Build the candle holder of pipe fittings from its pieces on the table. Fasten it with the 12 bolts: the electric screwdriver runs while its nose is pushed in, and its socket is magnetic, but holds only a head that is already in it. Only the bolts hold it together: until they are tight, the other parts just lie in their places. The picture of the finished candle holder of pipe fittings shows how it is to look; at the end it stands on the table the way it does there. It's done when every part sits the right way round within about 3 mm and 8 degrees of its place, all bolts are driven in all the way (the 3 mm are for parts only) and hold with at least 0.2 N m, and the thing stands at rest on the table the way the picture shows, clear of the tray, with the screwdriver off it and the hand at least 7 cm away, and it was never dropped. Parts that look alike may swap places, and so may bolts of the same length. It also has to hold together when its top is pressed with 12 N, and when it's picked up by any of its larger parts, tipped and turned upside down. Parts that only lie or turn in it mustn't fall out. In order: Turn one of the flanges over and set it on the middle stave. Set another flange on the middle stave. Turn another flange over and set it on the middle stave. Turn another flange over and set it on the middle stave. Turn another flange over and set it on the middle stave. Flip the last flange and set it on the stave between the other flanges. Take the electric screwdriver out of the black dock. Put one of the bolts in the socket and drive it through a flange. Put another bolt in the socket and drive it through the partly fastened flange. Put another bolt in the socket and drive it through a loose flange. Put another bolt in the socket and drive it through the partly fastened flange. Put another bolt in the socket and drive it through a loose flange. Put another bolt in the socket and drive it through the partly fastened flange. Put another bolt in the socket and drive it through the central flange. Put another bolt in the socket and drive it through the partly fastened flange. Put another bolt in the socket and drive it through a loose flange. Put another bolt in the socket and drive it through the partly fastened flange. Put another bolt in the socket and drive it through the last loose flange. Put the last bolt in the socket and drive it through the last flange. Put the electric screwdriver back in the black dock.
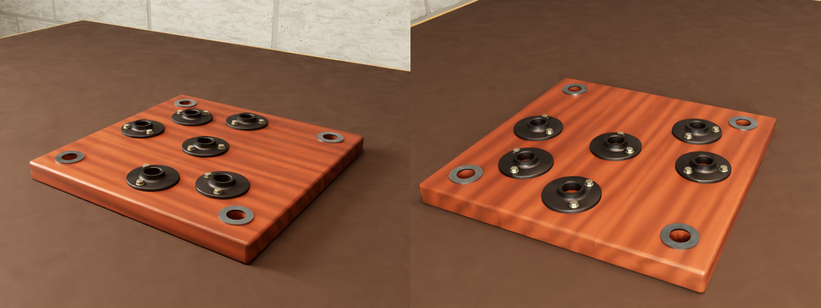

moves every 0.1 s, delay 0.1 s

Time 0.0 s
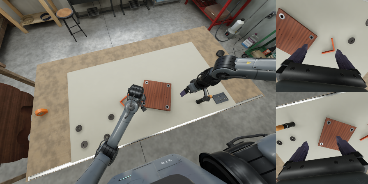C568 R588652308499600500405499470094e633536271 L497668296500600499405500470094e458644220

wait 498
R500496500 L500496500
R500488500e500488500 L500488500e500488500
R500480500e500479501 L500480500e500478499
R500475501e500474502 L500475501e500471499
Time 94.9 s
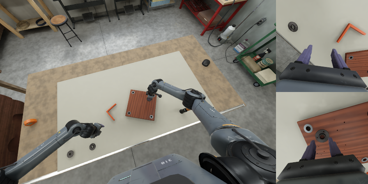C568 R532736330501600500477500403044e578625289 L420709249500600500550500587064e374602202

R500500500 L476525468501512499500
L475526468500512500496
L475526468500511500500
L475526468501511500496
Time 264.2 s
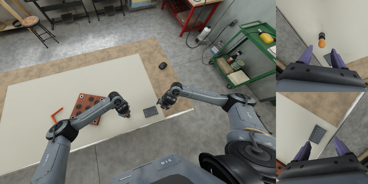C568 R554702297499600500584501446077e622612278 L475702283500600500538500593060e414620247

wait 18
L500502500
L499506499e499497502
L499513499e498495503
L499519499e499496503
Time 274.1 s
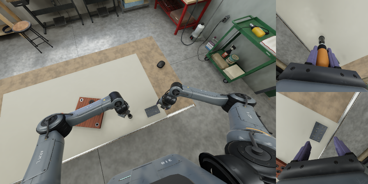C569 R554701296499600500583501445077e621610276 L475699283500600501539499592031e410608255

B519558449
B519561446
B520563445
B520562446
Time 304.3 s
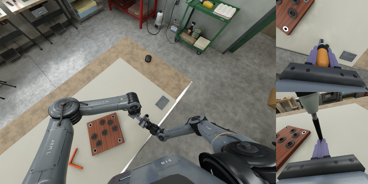C568 R495730276427540556561500579003e593647252 L495697276500600501551499586031e429599264

L500499500500469500500e502496503
L501499501500470500500
L501499501500470500500e499504497
L500500500500469500500e500498500
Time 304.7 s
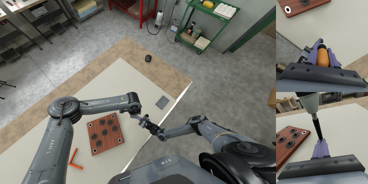C568 R495729276427540556561500580003e593647253 L495696277499600501507499600031e429598264

L500500500500470500500e500497501
L500500501500472500500
L500500500500476499500
L500500500500486499500
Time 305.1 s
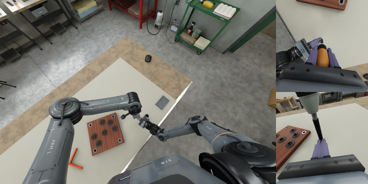C568 R495730276427541555561500580003e593647252 L495697277499600500462499592031e429599264

L500500500500495500500
hold
hold
hold
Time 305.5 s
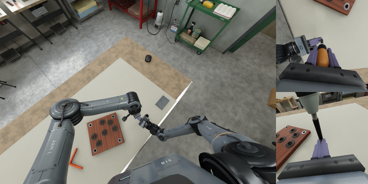C568 R495730276427541555561500580003e593647253 L495697276499600500450499587031e429601263

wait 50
R500500501500500500514
R500500501500500500507
hold
hold
hold
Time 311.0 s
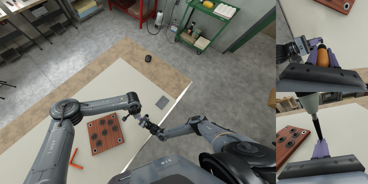C568 R495730276427541555561500580003e593647253 L495697277499600501450499587031e429601263

hold
R501500499 L500498501
R503501498 L499496500e501492503
R506501496499501501500 L498495499e500487505
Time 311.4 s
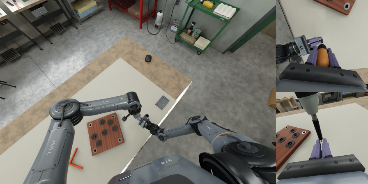C569 R496730276427541555561500580009e593647253 L495697276499600500450500587031e429601263

R510501496496502502500 L493495498e494486504
R516500497491504503500 L485495495499500499500
R521499502484508505500 L474498491499500498500
R524498507477513508500 L466502487498500498500
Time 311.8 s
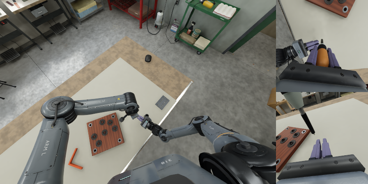C569 R501730275429544555564510576009e597645252 L490694275500600500450500587031e425596264

R527497511470517511500 L459505483498500498500
R529497514467520512500e529480509 L456506482499500498500
R529499517467523511500 L454507481498500498500
R527501517467525511500 L453506482498500498500
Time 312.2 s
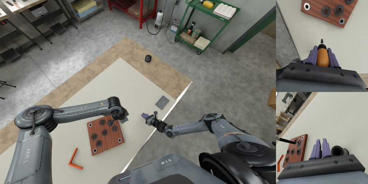C569 R514729280435557550576550542009e610638255 L472697267504600498451504587031e407595255

R528502516467527510500 L452507482498500498500
R528502516468528509500 L453507482498500497500
R528504517470529509500 L454506482
R528508516471531508500 L454506481499500498500
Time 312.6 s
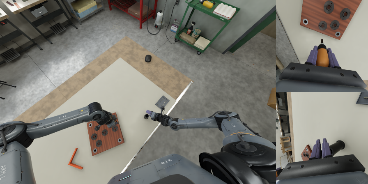C569 R526730288445571543571567480009e620631256 L451701259508600495451508587031e389594240

R528510515472532507500 L455507481498500498500
R528512516473533506500 L455508481498500498500e477490463
R529513516475534505500 L455508483499500497500
R529513516476535505500 L454507484499500498500
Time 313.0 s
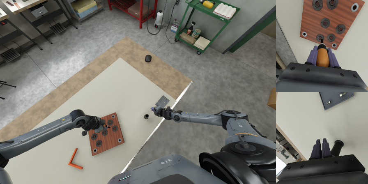C569 R537734294455582536545556431009e624627257 L433704251510599493451512586031e377590222

R528513515477537504500e499499503 L453507482498499498500
R528512517478538502500 L453507482498499498500
R528512517480537501500 L452508482499500498500
R528513515482537501500 L454508482499500498500e494493479
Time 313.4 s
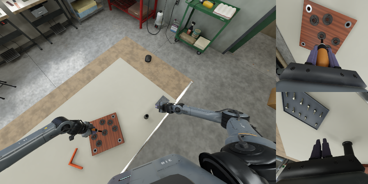C569 R551741302470592526488523404009e624627257 L410708243515598490451516586031e371587207

R527516514485535500500 L459509483498500498500
R523517513487531499500 L464509487
R519517510490525499500 L469511488499500499500
R515516506493518498500 L474512490499500499500
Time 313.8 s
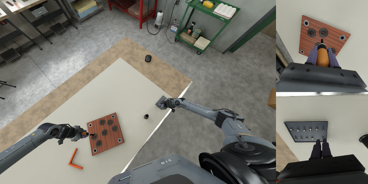C568 R562748308481597517442503419009e620630257 L392712236517598488452519586031e369585199

R510512503496512498500 L479511492499500499500
R505506503498507499500 L484509494
L490507497
L495504498500500500500
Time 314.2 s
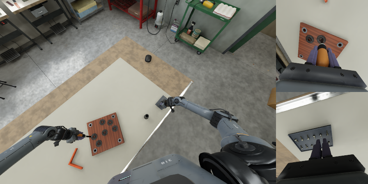C569 R566752309485598514430500429009e616633258 L384717232519597487452520585031e369587199

R500500500 L498501499
hold
hold
hold
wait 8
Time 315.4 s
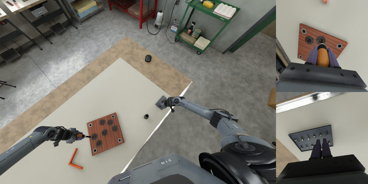C568 R566752309485598515430500429009e616633258 L383718232519597488452520585031e370588199

hold
hold
hold
hold
hold
hold
hold
hold
hold
hold
L500499500500500499500
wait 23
L499500500
R500502500 L499503497
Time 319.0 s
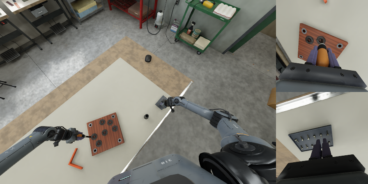C568 R566752309485598515430500429009e616633258 L383718232520597488452521585031e370588199

R500505500500501500500 L499506494
R500507500 L499506494
R499507500 L500504497
R499506501 L500503500
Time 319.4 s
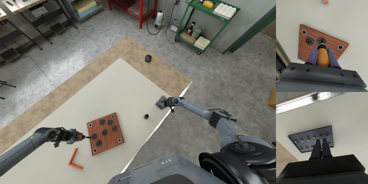C569 R566754309485598515429500429009e614634258 L383720230520597488452521585031e370589199

R500505500 L500502501
R500504500 L499501502
R500504500 L498501501
R500503500 L499501500501500501500
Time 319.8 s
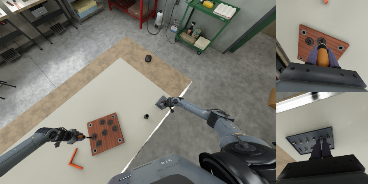C568 R566756309485598515429500429009e612635258 L383721230520597487452521585031e370590200

R500502500 L500499500501500502500
R500502499 L503499498502500505500
R500502500 L506499496504500507500
L508498494505500508500e498499480
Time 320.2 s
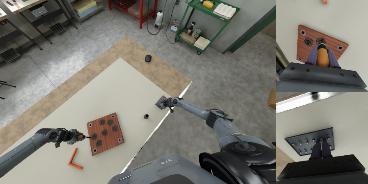C569 R566758309485598515429500429009e612636258 L383721230517598489452518586031e370589198

L508498493505500509500
L509498493506500509500
L509499493505500509500
L506499495503500505500
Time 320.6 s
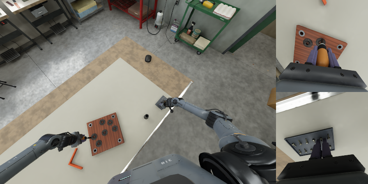C568 R566758309485598515429500429009e611636258 L388721227504600497450504587031e369589191

hold
hold
L500500500
hold
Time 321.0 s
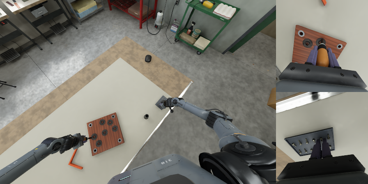C568 R566758309485598515429500429009e611636258 L389721226499600501450499587031e369589189

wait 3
R500501499500500500491
L500501499
L500503499
L500504500
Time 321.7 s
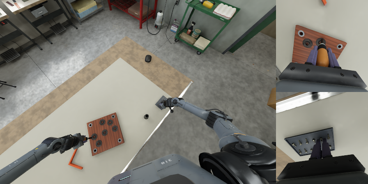C568 R566758309485598515429500429009e611636258 L389721226499600500450499587031e369589189

L500504500
L500504499
R500501500 L500504499
L500504499
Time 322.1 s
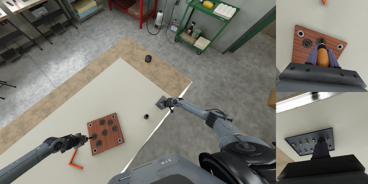C568 R566758309485598515429500429003e611636258 L389723226499600500450499587031e369590190

L500504499
L500504499
L499504500
R500499500 L500505500
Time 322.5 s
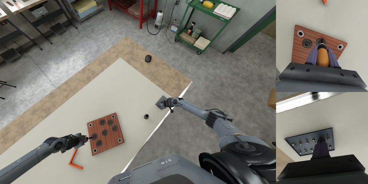C568 R566758309485598514429500429003e611636258 L389723226499600500450499587031e370590190

R499496500
R500490500 L500506499500500501500
R501485500
R502483499
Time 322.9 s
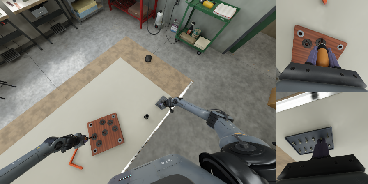C568 R565756309485598515429500429003e613635257 L389723227500600500450500587031e370590191

R502484499
R501488501 L500506499
R501492501
R500496500
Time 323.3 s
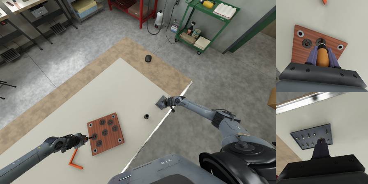C568 R566750309485598515429500429003e618632257 L389724227500600500450500587031e370591191

hold
hold
hold
hold
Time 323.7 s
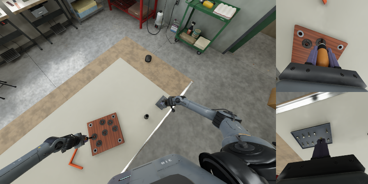C568 R566748309485598515429500429003e618632257 L389724227500600500450500587031e370591191

hold
hold
hold
hold
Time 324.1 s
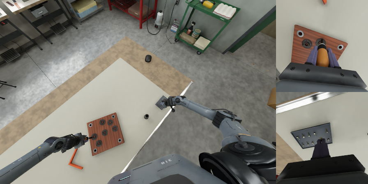C568 R566748309485598515429500429003e618632257 L389724227500600500450500587031e370591191

hold
hold
hold
hold
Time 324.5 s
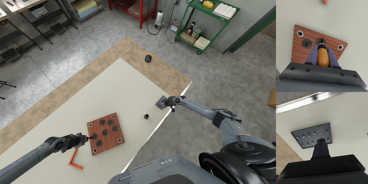C568 R566748309485598515429500429003e618632257 L389724227500600500450500587031e370591191

hold
hold
hold
hold
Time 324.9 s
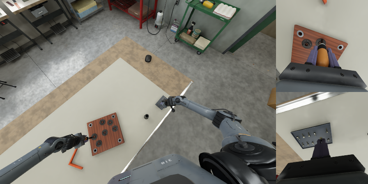C568 R566748309485598515429500429003e618632257 L389724226500600500450500586031e370591191

hold
hold
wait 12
R500499499
R498498498501496500500 L500501500
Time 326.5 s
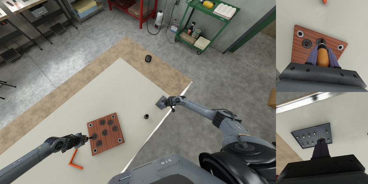C568 R566748309485598515429500429003e618632257 L389724226500600500450500587031e370591191

R494497497503492501500 L500498500
R487495495506484502500 L503492501
R480492491509475502500e508492502 L506486502
R473490489513467501500 L516480506
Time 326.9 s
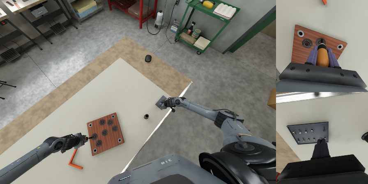C568 R562746307480596518444504417003e620631257 L390722227499600500450499587031e369590190

R469488488517463501500 L525478510502500499500
R467487486519461500500 L534479513502500499500
R468487486521461499500 L539479516502500499500
R467485487523462498500 L544479519502500499500
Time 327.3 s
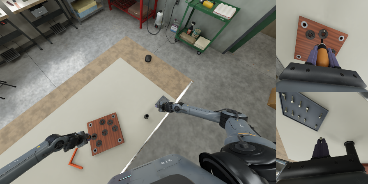C569 R548741301467590527497528404003e623628257 L402713231500600502450498587031e369588189

R467485486524463496500 L546480519502500498500e502504523
R468485485525464495500 L547481519502500498500
R469486486526465495500 L546480521503500499500
R469488486528466494500 L547479521503500499500
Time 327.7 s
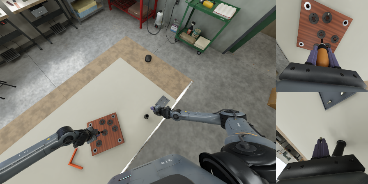C569 R534734295454581537547558433003e623627258 L423703240502600506450496586031e370589199

R469491485529468493500 L546480520502500499500e512506541
R468493484530469492500 L545481520502500499500
R468495485532470491500 L545483519502500498500
R469498485533472490500e477518501 L546487519502500498500e523509544
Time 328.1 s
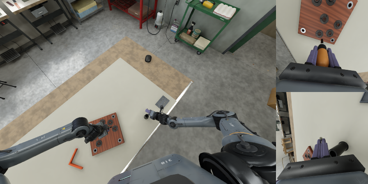C569 R516727291443570544572568485003e612628260 L435693250503600509450493586031e370590219

R468500484534474489500 L546491520503500499500
R468500485535475489500 L547494522503500499500
R469501485535477488500 L547497522502500498500e536510541
R472501487533480488500 L548498522503500498500
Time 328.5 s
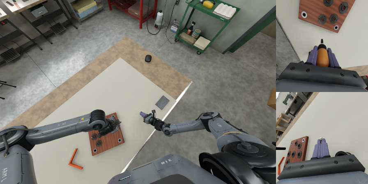C568 R506730281433552552574542553003e606640257 L464692258506599513450491586031e388598236

R474500489530484489500 L548498522503500499500
R481500491523488492500 L546499519503500499500
R488501493515493495500 L541499517
R494501497508497497500 L531499513502501499500e527502516
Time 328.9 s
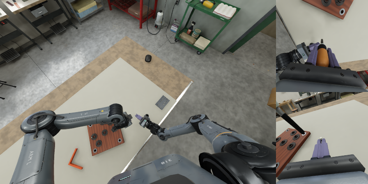C569 R496729277427540556562504578003e594646254 L484691267507598518449489585031e406603251

L520499509
L509499505501500499500
hold
hold
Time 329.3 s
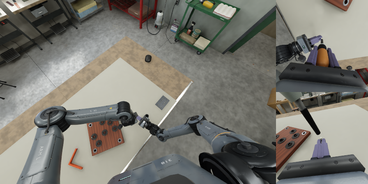C568 R495730276427539556561500579003e592647253 L492691271509598519450488585031e415604256

R500500500
hold
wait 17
L500501500
L500505500
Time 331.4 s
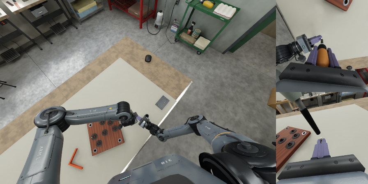C569 R495730276427539556561500579003e592647253 L492691271509598519450488586031e414604256

L500508500
L500509500
L500507501
L499505501
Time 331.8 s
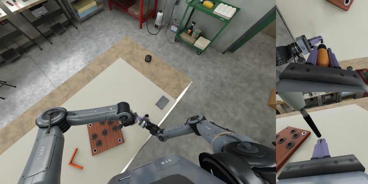C569 R495730276427539556561500579003e592647253 L492695271509598519450488586031e415606255

R500499500 L500503501
L500502501
L500501501500501501500
L500501501501504501500
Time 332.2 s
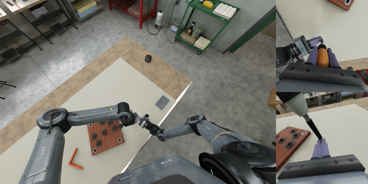C569 R495730276427539556561500579003e592647253 L492696271509598519450488586031e415607255

L501501502501507502500
L502500504500509503500
L503500505498513503500
L503500506497516504500
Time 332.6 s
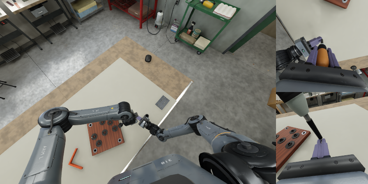C569 R495730276428539557561500579003e592647253 L492696272508598518459487590031e416606256

L504499507495519505500
L505499507494521506500e520488514
L505500507494524505500
L504500507494527504500
